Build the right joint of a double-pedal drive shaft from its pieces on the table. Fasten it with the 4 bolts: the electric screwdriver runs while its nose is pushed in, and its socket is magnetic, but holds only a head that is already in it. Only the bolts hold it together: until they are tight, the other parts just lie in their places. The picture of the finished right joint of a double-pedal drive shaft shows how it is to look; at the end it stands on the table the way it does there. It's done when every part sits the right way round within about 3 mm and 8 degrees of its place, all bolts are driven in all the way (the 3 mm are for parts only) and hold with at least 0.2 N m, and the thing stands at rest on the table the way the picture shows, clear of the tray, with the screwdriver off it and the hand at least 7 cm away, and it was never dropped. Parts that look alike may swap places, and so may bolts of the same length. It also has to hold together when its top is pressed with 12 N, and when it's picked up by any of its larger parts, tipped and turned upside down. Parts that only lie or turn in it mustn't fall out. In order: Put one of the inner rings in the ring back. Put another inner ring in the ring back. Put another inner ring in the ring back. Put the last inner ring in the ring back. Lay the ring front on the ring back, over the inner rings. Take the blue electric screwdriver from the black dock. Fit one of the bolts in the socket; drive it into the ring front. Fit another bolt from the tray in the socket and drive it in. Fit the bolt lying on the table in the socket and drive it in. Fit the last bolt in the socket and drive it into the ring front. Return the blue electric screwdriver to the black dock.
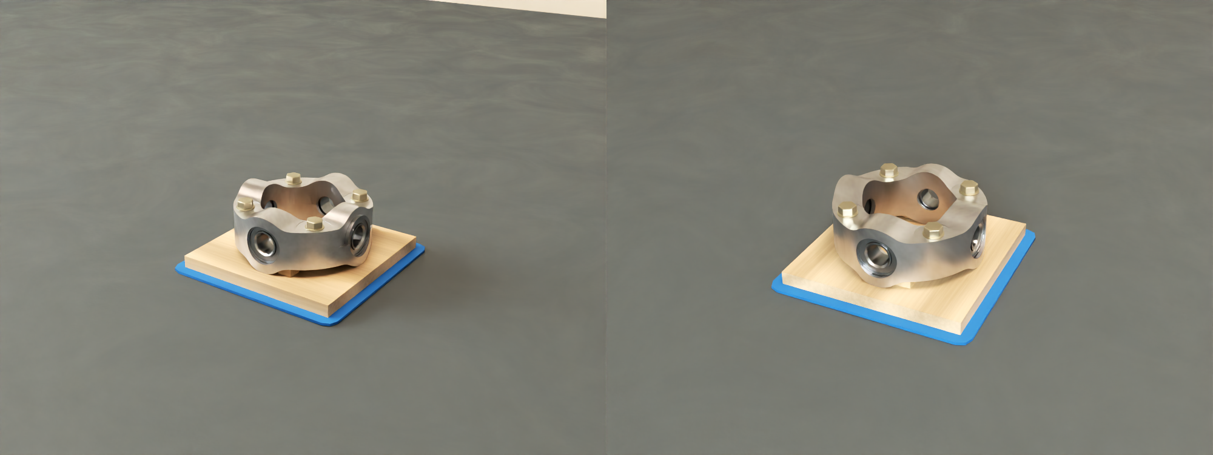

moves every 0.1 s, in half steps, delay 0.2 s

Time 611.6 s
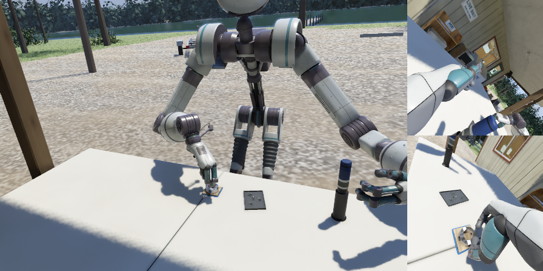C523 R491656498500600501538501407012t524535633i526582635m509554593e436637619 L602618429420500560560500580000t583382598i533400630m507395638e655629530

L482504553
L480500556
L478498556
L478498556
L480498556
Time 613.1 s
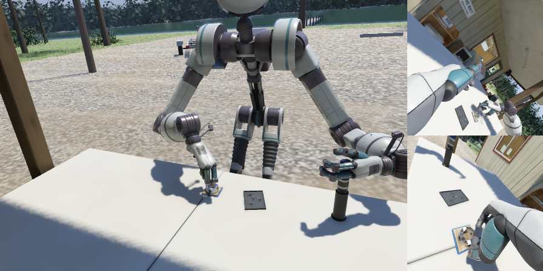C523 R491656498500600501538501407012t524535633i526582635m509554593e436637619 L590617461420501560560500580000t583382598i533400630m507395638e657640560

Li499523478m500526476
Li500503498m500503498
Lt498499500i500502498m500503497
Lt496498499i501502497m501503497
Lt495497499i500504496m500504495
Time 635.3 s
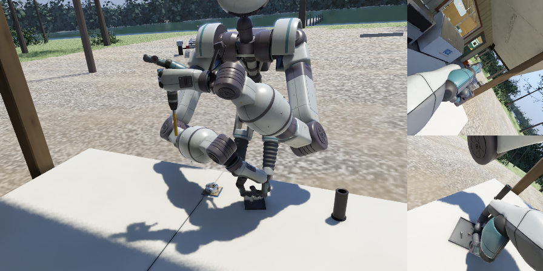C523 R533663477497600507599504485000t524544633i527573635m509554592e455626569 L461541489453501588588495547000t584382598i531456579m507455577e588615496

R499512504
R498512500
R500510498
R500508500
R498504500500494500500
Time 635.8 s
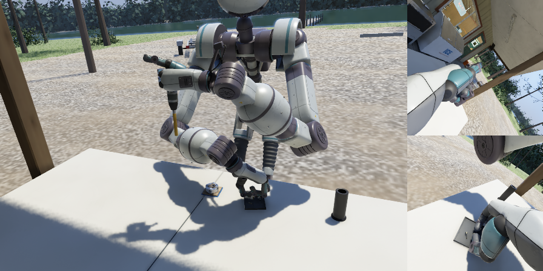C523 R533665480497600507599504488000t524544633i527573635m509554592e454627571 L461541490453501588588495547000t584382598i531456579m507455577e588615496

R496502501500480500500
R494502499500468500500
R494500499502462500500
R494500499502462500500
R493498497502462500500
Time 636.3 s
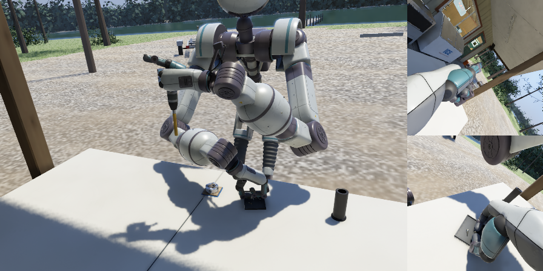C523 R532667480496600507600503501000t524544633i527573635m509554592e455625568 L461541490453501588588495547000t584382598i531456579m507455577e588615496

R495500497502466500500
R503500491502480500500
R506502489502494500500
R505498491
hold
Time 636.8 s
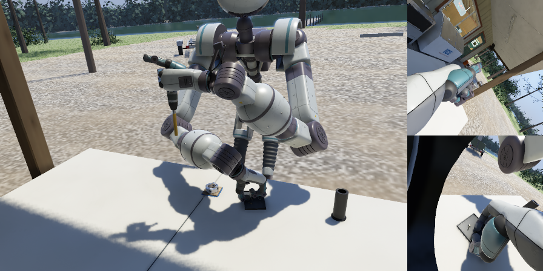C523 R531667479495600507595502531000t524544633i527573635m509554592e459620559 L461541490453501588588495547000t584382598i531456579m507455577e588615496

hold
hold
hold
hold
hold
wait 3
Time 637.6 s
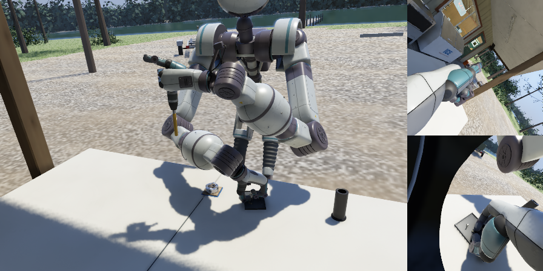C523 R532667478495600507595502531000t524544633i527573635m509554592e459620559 L461541490453501588588495547000t584382598i531456579m507455577e588615496

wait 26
R502500500500500498500
R502502502501502496500
R502504502501502496500
R502506500
R502508500
hold
hold
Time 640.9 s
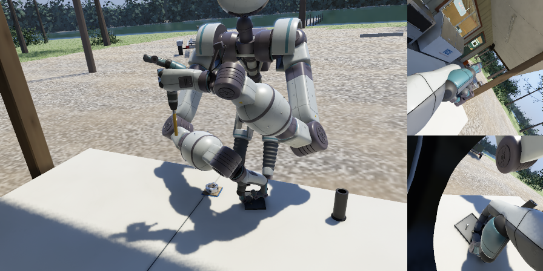C523 R532667478498600508595500530000t524544633i527573635m509554592e459620560 L461541490453501588588495547000t584382598i531456579m507455577e588615496

Rt500502501i500499501
Rt500501500i500499500
Rt500503499i500497499m500500497
Rt500504498i500496498m500499496
hold
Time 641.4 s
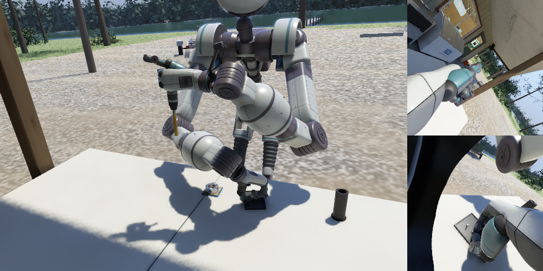C523 R532668478498600508595500530000t524545633i527571635m509554592e460621560 L461541490453501588588495547000t584382598i531456579m507455577e588615496

Rm500500496
Rt500502500i500499500m500500496
Rm500500496
Ri500499500m500500496
Rt500502500m500500496
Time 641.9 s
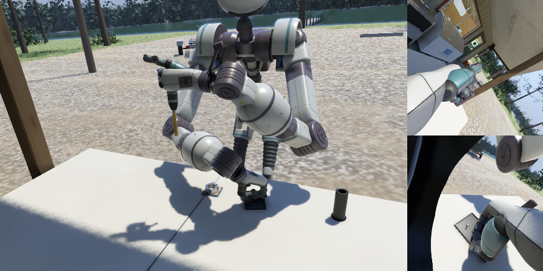C523 R532668478498600508595500530000t524549631i528568633m509554586e460621560 L461541490453501588588495547000t584382598i531456579m507455577e588615496

Ri500498500m500500496
R500498502m500501497
R500494502
Rt500502499m500502498
Ri500498499
